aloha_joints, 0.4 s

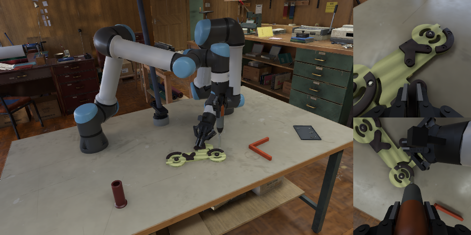R joints 43 25 78 103 90 8, 458 126 981, 1 0 -100, -56 83 0, 35. L joints 16 28 152 217 59 146, 379 63 801, 36 -63 -69, -87 -50 0, 10. Camera 1285 -443 1445, -83 35 -44, 42 90 -7
[0.276, 0.485, 2.656, 3.790, 1.034, 2.550, 0.12, 0.745, 0.438, 1.359, 1.801, 1.579, 0.147, 0.41]

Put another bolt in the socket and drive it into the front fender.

[0.279, 0.495, 2.651, 3.785, 1.042, 2.547, 0.12, 0.743, 0.439, 1.375, 1.817, 1.579, 0.145, 0.01]
